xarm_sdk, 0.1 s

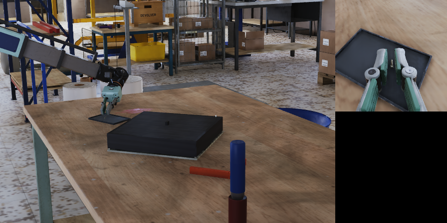R 611 -235 34, -52 -75 -41, -82 57 0, 10. Base. Camera -26 -2357 583, 38 89 -25, 92 -40 -2
arm.set_servo_cartesian([610.9, -235.0, 34.0, 179.7, -65.6, -124.4])
arm.set_gripper_position(91)
base.move(0.0, 0.0, 0.0)

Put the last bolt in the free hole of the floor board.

arm.set_servo_cartesian([611.7, -233.9, 26.0, 179.7, -65.6, -124.4])
